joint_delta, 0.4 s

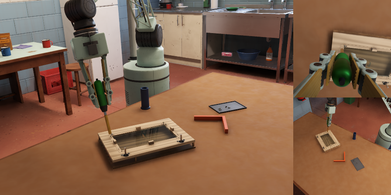R joints 125 35 96 18 41 -52, -395 -731 174, 9 -24 -97, 99 8 7, 31. Torso joints 5. Base. Camera -535 -1809 574, 26 90 -35, 95 -30 -5

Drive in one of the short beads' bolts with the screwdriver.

R499504499500500500489
